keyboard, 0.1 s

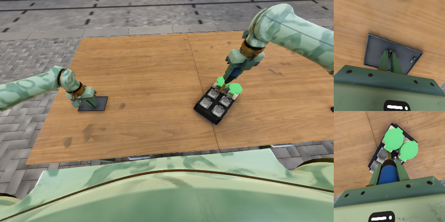R 290 377 371, -1 100 3, 100 0 9, 36. L -416 545 322, 0 100 0, -99 0 -12, 9. Base. Camera 561, 0 89 46, 100 0 0

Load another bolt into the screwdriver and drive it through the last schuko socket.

R> x10
